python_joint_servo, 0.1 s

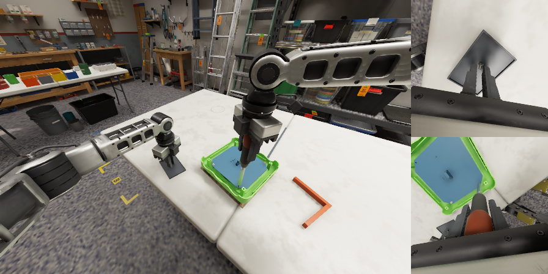R joints 118 42 -109 114 109 -83 143, 387 -151 216, 0 -1 -100, -97 -25 0, 35. L joints 70 17 -77 63 70 -87 -80, 541 99 21, 0 0 -100, 82 -57 0, 11. Torso joints 356. Base. Head -6 38. Camera 126 -9 482, 78 -8 -62, -10 -99 0
right.servo_j([2.062, 0.732, -1.895, 1.990, 1.905, -1.450, 2.492])
right.gripper.move(0.035)
left.servo_j([1.214, 0.289, -1.347, 1.102, 1.214, -1.515, -1.390])
left.gripper.move(0.011)
torso.move(0.356)
base.move(0.000, 0.000, 0.000)
head.move(-0.104, 0.664)

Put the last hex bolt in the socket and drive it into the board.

right.servo_j([2.054, 0.732, -1.902, 1.995, 1.894, -1.439, 2.495])
right.gripper.move(0.000)
left.servo_j([1.208, 0.285, -1.373, 1.085, 1.219, -1.482, -1.394])
torso.move(0.360)
head.move(-0.105, 0.664)
